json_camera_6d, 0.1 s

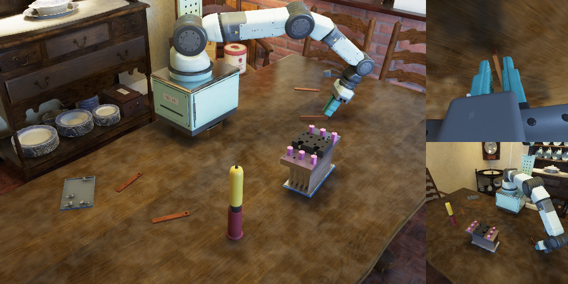R 457 -123 1704, -42 76 50, 0 55 -84, 17. Camera 877, 0 -84 -55
{"arm": {"position": [0.457, -0.123, 1.704], "rotation": [0.906, 0.351, 0.236, 0.004, 0.550, -0.835], "gripper": 0.017}}

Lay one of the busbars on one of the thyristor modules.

{"arm": {"position": [0.457, -0.108, 1.716], "rotation": [0.907, 0.350, 0.235, 0.005, 0.550, -0.835], "gripper": 0.017}}
